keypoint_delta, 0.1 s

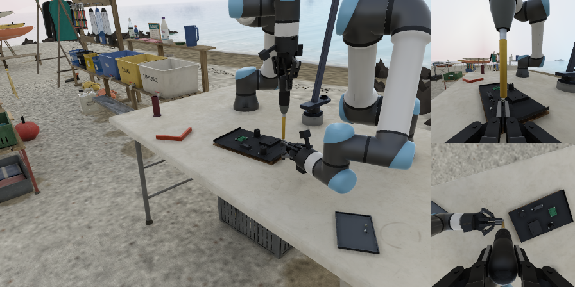R 217 266 1051, 0 100 0, -39 0 92, 36. L 225 493 1032, -39 0 92, 92 0 39, 3. Camera 590, -2 41 91, 100 6 0

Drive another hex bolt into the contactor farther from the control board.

R500493500494500514506500486 L500500500504501502496501498
